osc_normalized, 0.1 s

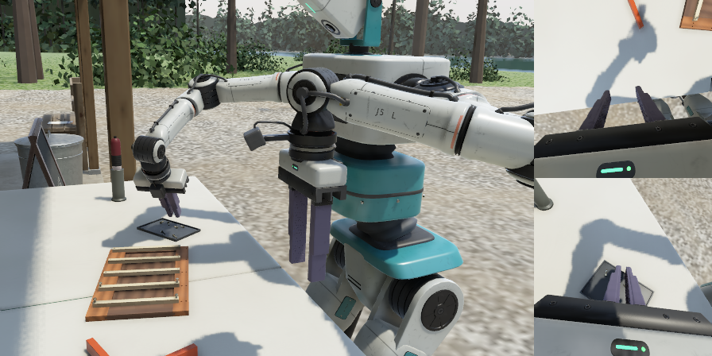R 407 -359 802, -31 -51 -80, -86 51 1, 10. L 340 330 938, 0 0 -100, 0 -100 0, 56. Base. Camera 656 948 1257, -36 -90 -26, -93 37 2

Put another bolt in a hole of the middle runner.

[0.005, -0.006, 0.000, -0.014, 0.002, 0.014, 0.69, 0.000, 0.000, 0.000, 0.000, 0.000, 0.000, 0.13, 0.000, 0.000, 0.000]
